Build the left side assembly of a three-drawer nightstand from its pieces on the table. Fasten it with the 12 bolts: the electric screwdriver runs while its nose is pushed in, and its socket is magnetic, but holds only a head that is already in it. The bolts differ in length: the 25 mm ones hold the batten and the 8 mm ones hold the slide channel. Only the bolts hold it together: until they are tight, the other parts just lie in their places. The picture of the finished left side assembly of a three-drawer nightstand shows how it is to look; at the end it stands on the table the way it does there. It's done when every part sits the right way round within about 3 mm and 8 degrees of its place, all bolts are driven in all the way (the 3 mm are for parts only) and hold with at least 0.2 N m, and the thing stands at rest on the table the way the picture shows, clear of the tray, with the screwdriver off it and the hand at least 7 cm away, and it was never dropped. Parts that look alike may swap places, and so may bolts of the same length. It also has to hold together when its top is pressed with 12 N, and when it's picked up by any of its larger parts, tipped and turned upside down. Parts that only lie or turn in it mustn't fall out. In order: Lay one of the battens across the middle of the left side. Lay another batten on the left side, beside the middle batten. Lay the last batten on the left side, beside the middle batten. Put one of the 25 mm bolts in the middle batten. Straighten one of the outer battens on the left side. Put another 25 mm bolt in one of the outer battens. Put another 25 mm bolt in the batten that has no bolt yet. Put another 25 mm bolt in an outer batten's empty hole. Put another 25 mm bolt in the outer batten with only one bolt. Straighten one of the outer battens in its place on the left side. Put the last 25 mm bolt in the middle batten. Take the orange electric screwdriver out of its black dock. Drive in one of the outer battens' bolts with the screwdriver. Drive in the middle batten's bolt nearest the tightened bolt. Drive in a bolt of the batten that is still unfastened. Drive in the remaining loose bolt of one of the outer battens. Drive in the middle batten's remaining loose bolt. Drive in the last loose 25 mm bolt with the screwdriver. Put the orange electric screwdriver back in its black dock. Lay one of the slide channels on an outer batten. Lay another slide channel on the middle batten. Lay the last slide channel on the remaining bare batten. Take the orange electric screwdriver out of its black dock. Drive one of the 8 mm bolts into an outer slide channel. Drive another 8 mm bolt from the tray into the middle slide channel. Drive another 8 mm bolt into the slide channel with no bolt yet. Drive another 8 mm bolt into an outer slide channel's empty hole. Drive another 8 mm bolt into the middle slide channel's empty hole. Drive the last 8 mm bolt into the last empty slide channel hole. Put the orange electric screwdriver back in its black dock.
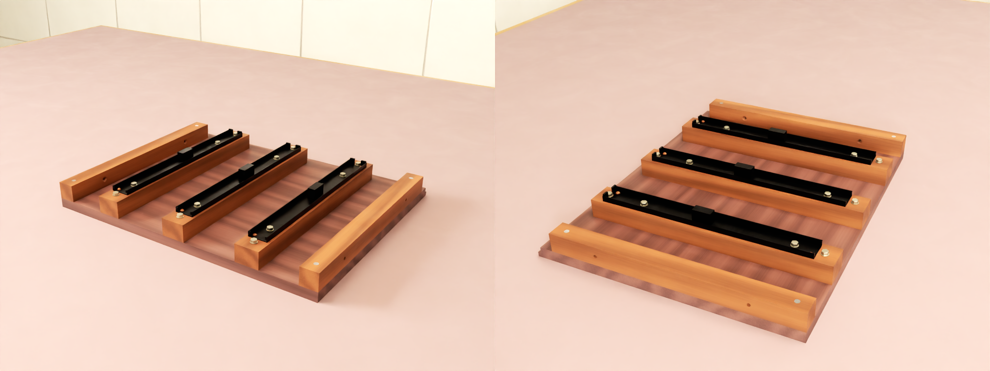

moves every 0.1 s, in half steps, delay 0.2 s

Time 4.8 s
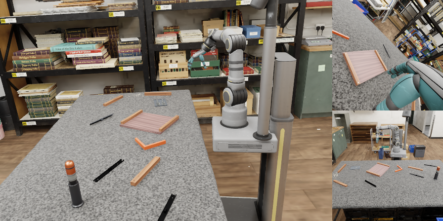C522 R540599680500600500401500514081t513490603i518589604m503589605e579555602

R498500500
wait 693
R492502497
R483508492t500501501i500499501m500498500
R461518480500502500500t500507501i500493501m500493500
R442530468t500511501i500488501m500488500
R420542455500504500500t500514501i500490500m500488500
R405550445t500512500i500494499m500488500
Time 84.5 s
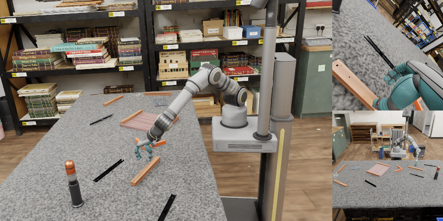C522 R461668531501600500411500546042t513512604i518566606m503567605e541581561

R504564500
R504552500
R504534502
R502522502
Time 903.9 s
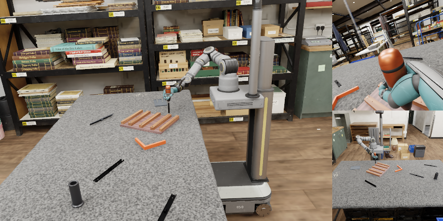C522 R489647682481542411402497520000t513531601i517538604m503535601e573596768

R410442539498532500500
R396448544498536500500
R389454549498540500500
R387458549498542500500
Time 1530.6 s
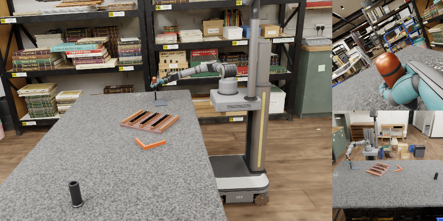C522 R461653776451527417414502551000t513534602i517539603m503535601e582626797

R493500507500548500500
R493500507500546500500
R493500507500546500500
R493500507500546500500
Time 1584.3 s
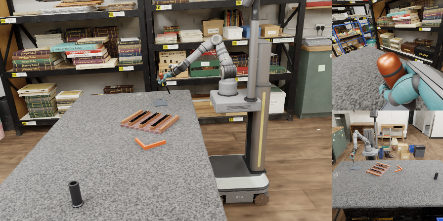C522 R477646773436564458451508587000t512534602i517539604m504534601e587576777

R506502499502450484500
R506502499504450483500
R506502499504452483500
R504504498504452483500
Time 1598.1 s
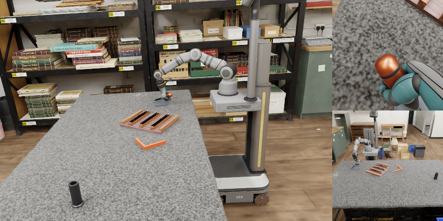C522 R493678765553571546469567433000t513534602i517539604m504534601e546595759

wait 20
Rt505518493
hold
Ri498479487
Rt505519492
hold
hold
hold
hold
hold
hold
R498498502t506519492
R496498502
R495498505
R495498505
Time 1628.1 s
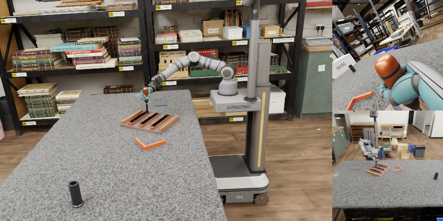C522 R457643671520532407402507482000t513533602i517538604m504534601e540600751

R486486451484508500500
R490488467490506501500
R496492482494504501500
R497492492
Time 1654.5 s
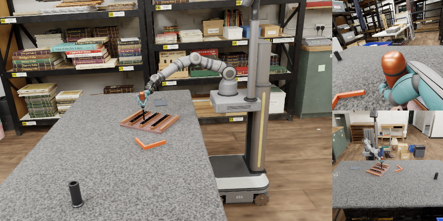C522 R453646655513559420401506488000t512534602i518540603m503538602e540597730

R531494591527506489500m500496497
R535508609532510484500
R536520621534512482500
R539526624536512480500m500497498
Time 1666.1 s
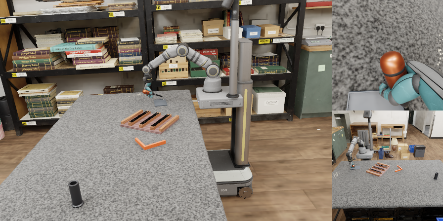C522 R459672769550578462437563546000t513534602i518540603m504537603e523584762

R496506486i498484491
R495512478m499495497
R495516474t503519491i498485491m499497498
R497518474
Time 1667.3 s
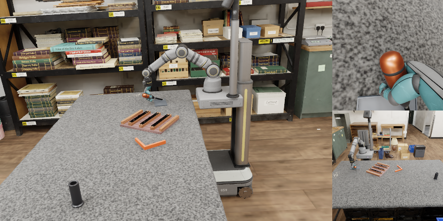C522 R458677763550578462437563546000t514534602i518540603m505536602e521586760

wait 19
Rt501519492
hold
hold
hold
R500498502500500502500
hold
hold
hold
hold
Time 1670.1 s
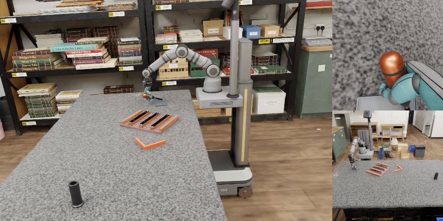C522 R458678763549578462437562547000t513534602i518540603m505536602e521586760

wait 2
R502498502
R504498504
R507498505
R507498507
R507498505
R507498505
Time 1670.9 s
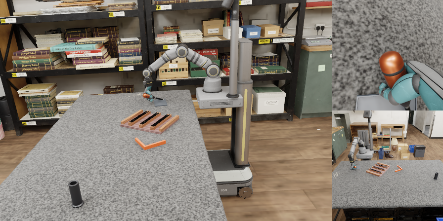C522 R459678764549578462437562547000t513534602i518540603m505536602e522586760

R505498505
R505498505
R505498505
R505498505
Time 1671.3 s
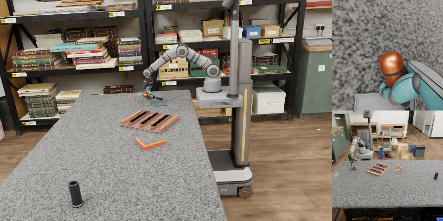C522 R460678764549578462437562547000t513534602i518540603m505536602e522585760

R505498505
R505498505
R507498505
hold
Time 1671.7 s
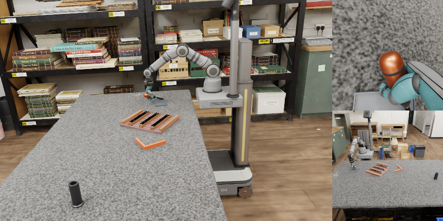C522 R461678765549578462437562547000t513534602i518540603m505536602e522585760

R504498504
R504498504
R505498505
R505498505
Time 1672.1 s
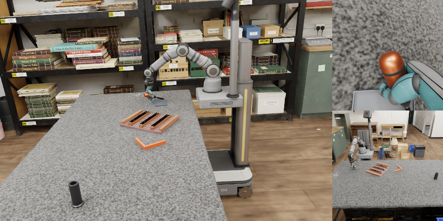C522 R462678766549578462437562547000t513534602i518540603m505536602e523584761

R500498500
hold
hold
hold
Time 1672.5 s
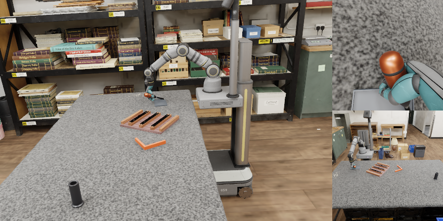C522 R462677766549578462437562547000t513534602i518540603m505536602e523584761

R500498502
Rt500519492
hold
hold
hold
hold
Rt500519491
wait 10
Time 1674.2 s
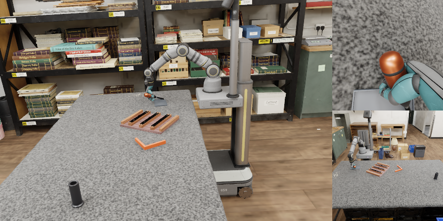C522 R462677766549578462437562547000t513534602i518540603m505536602e523584761

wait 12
R498498500
R498498498
R496500496
R493500495
R493498495
R495498495t500518492
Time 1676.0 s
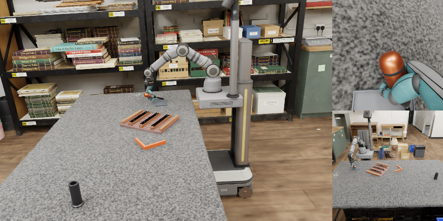C522 R461678765549578462437562547000t513534602i518540603m505536602e523584761

hold
hold
hold
hold
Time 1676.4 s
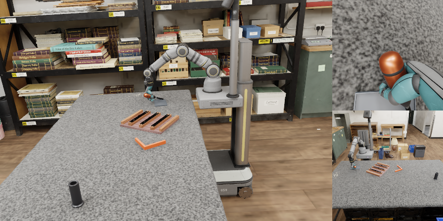C522 R461678765549578462437562547000t513534602i518540603m505536602e522585760

hold
hold
hold
hold
hold
hold
hold
hold
hold
hold
hold
Rt499518492
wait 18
R500496502
R500494504
R500492504
hold
R502494502
R502498502
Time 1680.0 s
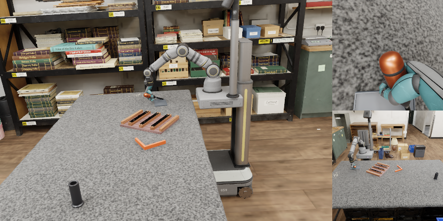C522 R461677765549578462437562547000t513534602i518540603m505536602e522584760

R504500502
hold
R502502500
hold
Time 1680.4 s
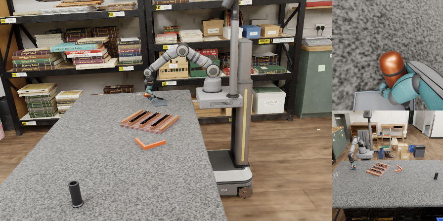C522 R461677765549578462437562546000t513534602i518540603m505536602e523584760

R500500500
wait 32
R500496500
R500494500
R500492500
R502494500
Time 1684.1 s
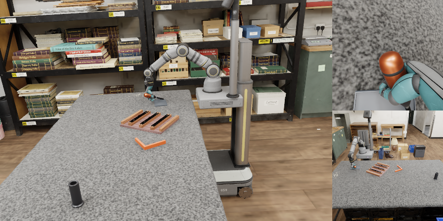C522 R461678765549578462437562547000t513534602i518540603m505536602e523584760

hold
R502498500
hold
R500500500t498518492
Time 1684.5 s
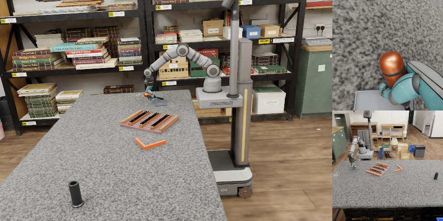C522 R461677765549578462437562546000t513534602i518540603m505536602e523584760

hold
R500500502
R500500502
hold
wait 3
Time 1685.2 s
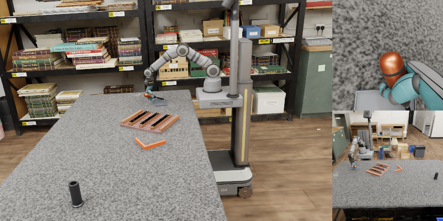C522 R461677765549578462437562546000t513534602i518540603m505536602e523584760

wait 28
R502498502
R504498502
hold
R504498504
R504496504
R505496505
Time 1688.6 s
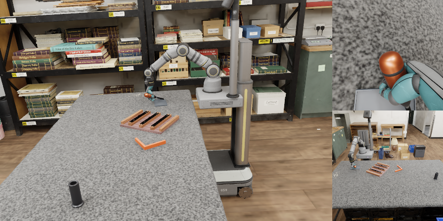C522 R462677765549578462437562547000t513534602i518540603m505536602e523584760

R504496504
R504498504
R504498504
R505498505
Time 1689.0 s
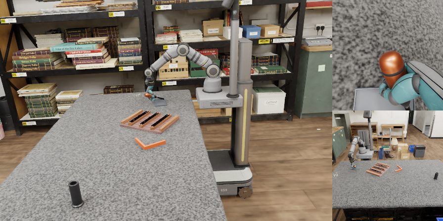C522 R463677765549578462437562547000t513534602i518540603m505536602e524583760

R500498502
hold
hold
hold
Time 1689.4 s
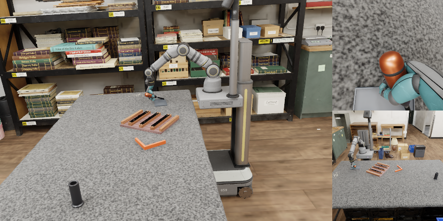C522 R463677765549578462437562546000t513534602i518540603m505536602e524583760

hold
hold
hold
hold
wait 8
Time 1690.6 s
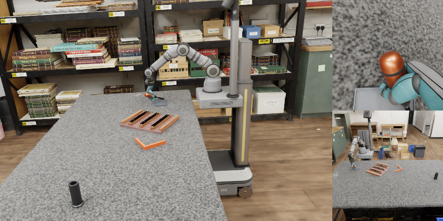C522 R463677765549578462437562547000t513534602i518540603m505536602e524583760

hold
hold
hold
hold
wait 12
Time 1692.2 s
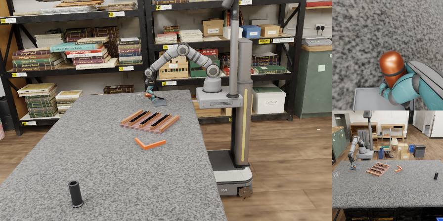C522 R463677765549578462437562547000t513534602i518540603m505536602e524583760

hold
R500498500
hold
R500500502
R502500502
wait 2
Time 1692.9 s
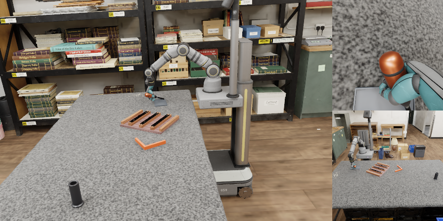C522 R463677765549578462437562546000t513534602i518540603m505536602e524583760

R500498502
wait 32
R500496500
R498494500
R496488498
R494482497
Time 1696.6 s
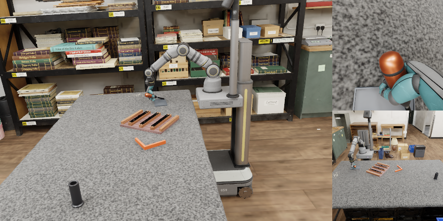C522 R463677765549578462437562547000t513534602i518540603m505536602e524583760

R492478499
R489474505
R488474516
R485474526
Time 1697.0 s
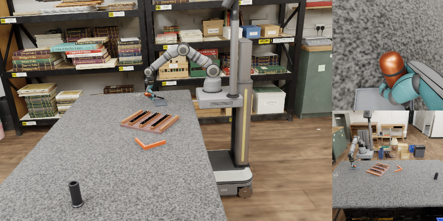C522 R462675765549578462437562546000t513534602i518540603m505536602e524583760

R485478528
R487484524
R492490515
R495494509
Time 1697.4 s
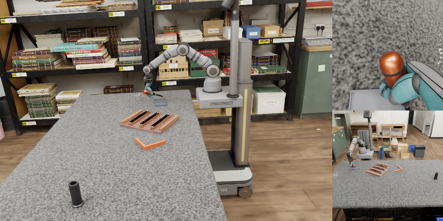C522 R460672768549578462437562546000t513534602i518540603m505536602e524583761

R498496504
hold
hold
hold
hold
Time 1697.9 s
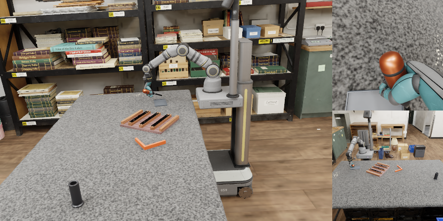C522 R459671770549578462437562546000t513534602i518540603m505536602e523584762

hold
hold
hold
hold
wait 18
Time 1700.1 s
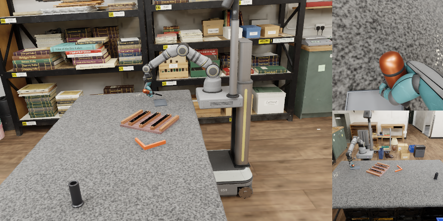C522 R459671770549578462437562546000t513534602i518540603m505536602e523584762

hold
hold
hold
hold
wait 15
